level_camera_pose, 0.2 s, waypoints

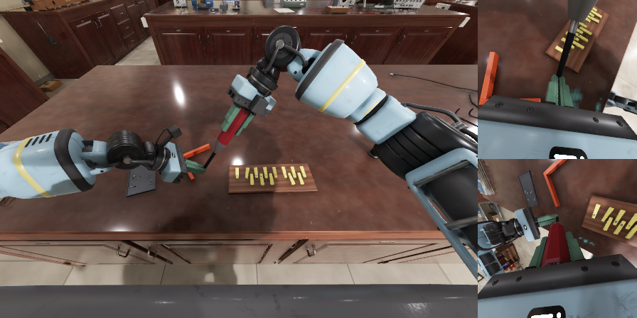R -20 285 348, -55 81 -22, 75 59 31, 33. L -121 419 308, 65 72 26, 38 0 -93, 1. Base. Head 0 50. Camera 510, 0 77 64, 100 0 0
R495571337445581478575559531033 L470605327565572526538500407001 B500500500 E500500

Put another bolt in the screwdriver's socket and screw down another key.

R495572337445581478574559531000 L470604327565571527538500407000
